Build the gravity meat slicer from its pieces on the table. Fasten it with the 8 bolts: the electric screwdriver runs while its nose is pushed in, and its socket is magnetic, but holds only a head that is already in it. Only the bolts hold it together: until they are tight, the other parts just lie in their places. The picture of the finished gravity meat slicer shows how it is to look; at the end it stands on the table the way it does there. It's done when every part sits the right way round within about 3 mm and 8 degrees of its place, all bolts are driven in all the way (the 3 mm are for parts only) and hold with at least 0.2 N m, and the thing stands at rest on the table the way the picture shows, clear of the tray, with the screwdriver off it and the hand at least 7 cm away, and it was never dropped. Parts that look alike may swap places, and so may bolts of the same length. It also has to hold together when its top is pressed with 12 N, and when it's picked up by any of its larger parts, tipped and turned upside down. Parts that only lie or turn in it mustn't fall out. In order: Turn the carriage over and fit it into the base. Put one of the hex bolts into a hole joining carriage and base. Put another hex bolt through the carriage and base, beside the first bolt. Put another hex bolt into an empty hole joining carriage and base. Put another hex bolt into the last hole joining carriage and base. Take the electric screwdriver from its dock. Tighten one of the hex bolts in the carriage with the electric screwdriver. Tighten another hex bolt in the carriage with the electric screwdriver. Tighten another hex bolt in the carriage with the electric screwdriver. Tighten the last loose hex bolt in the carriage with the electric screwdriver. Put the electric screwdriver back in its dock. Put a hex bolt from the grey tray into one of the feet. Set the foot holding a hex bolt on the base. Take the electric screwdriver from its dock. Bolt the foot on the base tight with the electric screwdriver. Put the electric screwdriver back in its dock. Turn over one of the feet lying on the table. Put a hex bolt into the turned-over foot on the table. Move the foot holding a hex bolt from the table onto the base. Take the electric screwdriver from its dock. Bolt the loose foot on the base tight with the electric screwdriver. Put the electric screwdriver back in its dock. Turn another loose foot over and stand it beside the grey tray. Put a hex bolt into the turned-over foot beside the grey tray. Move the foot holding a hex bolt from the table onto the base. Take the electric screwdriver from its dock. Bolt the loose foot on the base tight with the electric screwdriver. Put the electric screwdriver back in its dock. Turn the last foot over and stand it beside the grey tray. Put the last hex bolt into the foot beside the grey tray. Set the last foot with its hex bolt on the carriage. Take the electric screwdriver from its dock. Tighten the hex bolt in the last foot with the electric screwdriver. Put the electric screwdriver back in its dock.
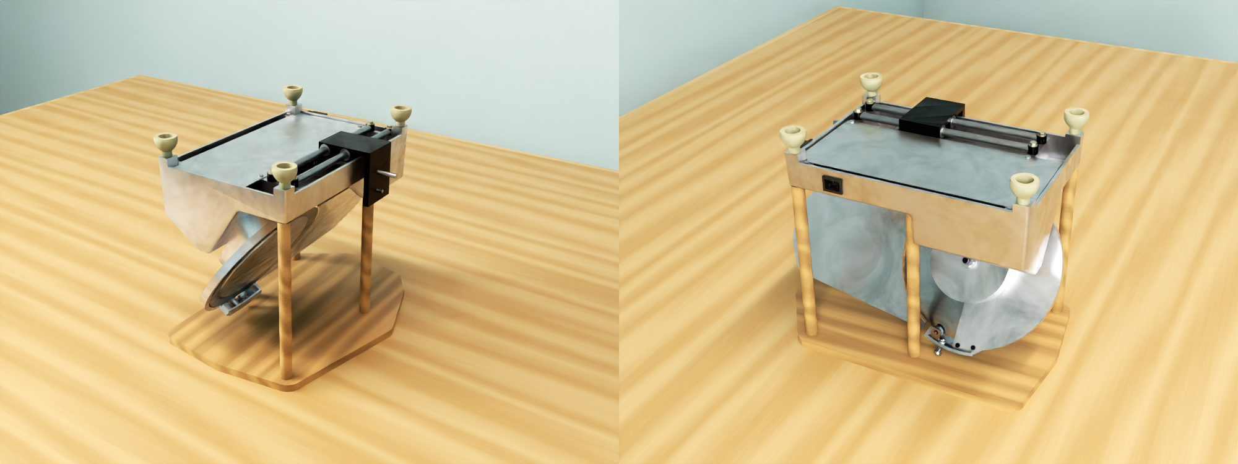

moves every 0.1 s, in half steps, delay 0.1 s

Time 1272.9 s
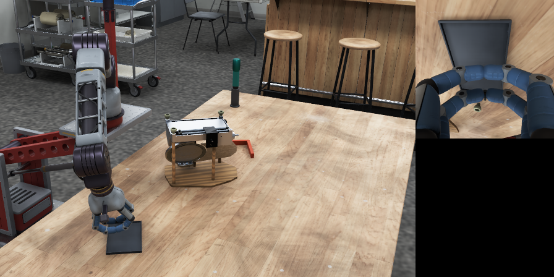C524 R440701542516595528403521487000t518494629i518505629m482509631r482491631e417594605

R502496524508474471500
R500496522505474468500
R500496522505476468500
R500496522503478468500
R502496522501478468500
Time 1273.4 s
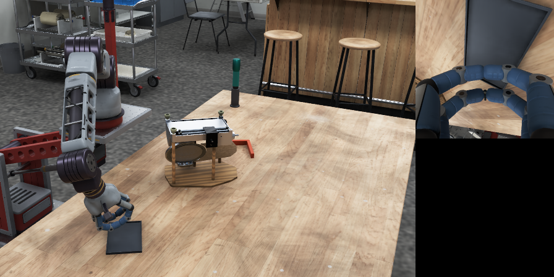C524 R441699548534585540419548466000t518494629i518505629m482509631r482491631e411596603

R502496520499480468500
R502498520497480466500
R500498520495482465500
R500498520495482465500
R500496520493484465500
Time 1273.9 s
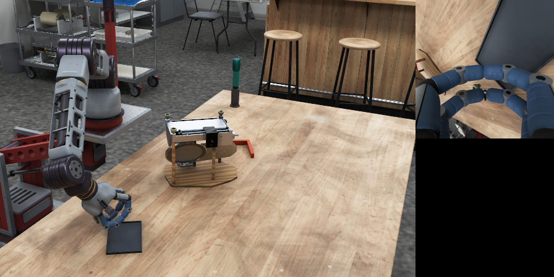C524 R442698554549574545443567452000t518494629i518505629m482509631r482491631e406597603

R500498522491486463500
R500496522487488463500
R500498520485488463500
R500498520483490465500
R502500522483490465500
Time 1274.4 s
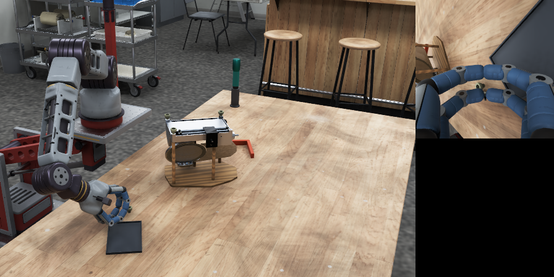C524 R443697559565561545473574439000t518494629i518505629m482509631r482491631e401597603

R500496522483492467500
R500496522481494466500
R502496520479496466500
R502498520476498468500
R502498520476498468500
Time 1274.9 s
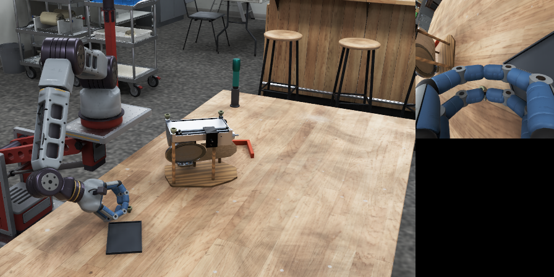C524 R444696564578548541496568427000t518494629i518505629m482509631r482491631e397596603

R502498522474500470500
R502500522474500470500
R500498522472502472500
R500498520472504472500
R502496520470506474500
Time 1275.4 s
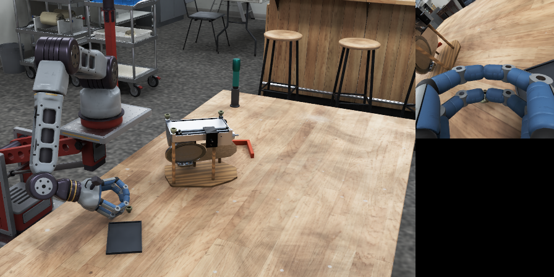C524 R444695569589534532512549414000t518494629i518505629m482509631r482491631e393596603

R502498520470506476500
R500498522470506476500
R500498522470508478500
R502498522470510480500
R503498518471508482500
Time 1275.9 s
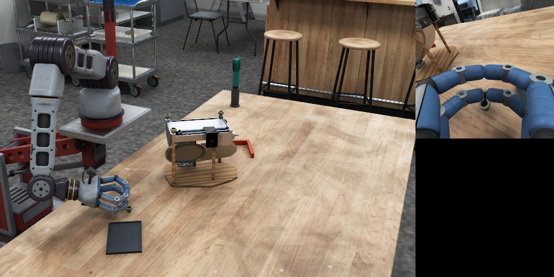C524 R445694575597519517514518403000t518494629i518505629m482509631r482491631e389596603

R501500514475506484500
R501500510483506489500
R502498506489504493500
R500498502494502498500
hold
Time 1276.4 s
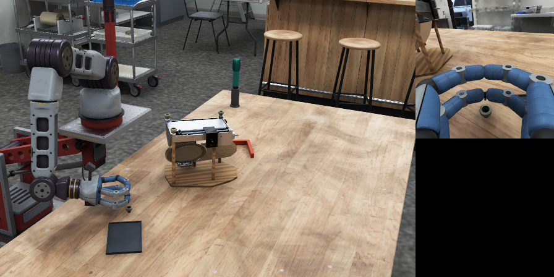C524 R446693577599511510510501401000t518494629i518505629m482509631r482491631e388598603

R500500502
hold
hold
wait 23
R500502500
R498508498500500498500
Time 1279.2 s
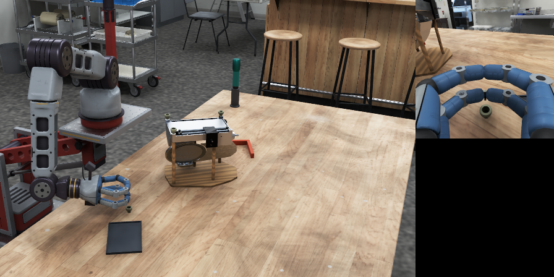C524 R445693577599511510510500400000t518494629i518505629m482509631r482491631e387598603

R498514498500500496500
R498520500502500494500
R498520500502500494500
R498518500
R498514500500500498500
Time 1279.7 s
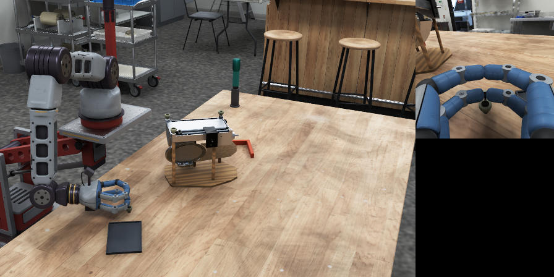C524 R445697577599507510510501400000t518494629i518505629m482509631r482491631e387603601

R500510500
hold
hold
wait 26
R500502500
R500504500
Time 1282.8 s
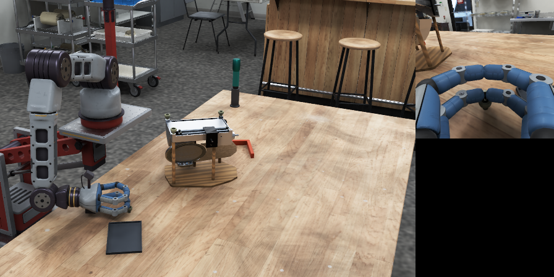C524 R445699577599506510510501400000t518494629i518505629m482509631r482491631e387605601

R500506500
R500506500
R500506500502500500500
hold
hold
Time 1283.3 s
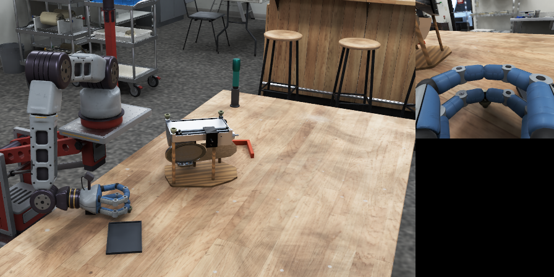C524 R445700577599506510510502401000t518494629i518505629m482509631r482491631e387606600

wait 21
Rt500503498i500494497m500490494r500510494
Rt500502499i500496498m500492495r500508495
Ri500497498m500493496r500507496
Rt500501499i500498498m500494496r500506496
Ri500498499m500495497r500505497
Rt500501500i500498499
Rt500501500i500499500
Rm500496498r500504498
Rt500498500i500501500m500498498r500502498
Rt500492501i500508501m500505499r500495499
Rt500487501i500514501m500512500r500488500
Rt500487501i500514501m500513500r500487500
Rt500492500
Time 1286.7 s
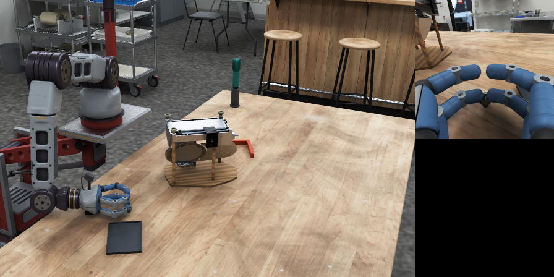C524 R445700577599506510510502401015t518483631i518515630m482515630r482485630e387606600

Ri500505500
hold
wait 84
Rt500501500i500499500m500499500r500501500
R500502500500500504500
R502502500497500510500
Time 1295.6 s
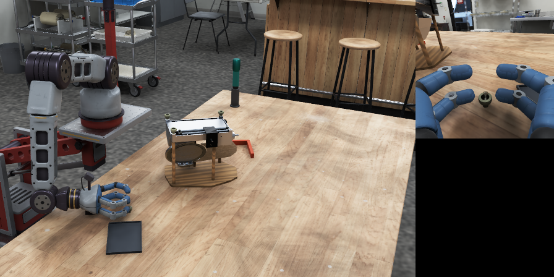C524 R445700577599506510510502401028t518478631i518522631m482522630r482478630e387606600

R506502500496500520500
R508504501496500528500
R510504501495500534500
R510504501495500536500
R510504503495500536500
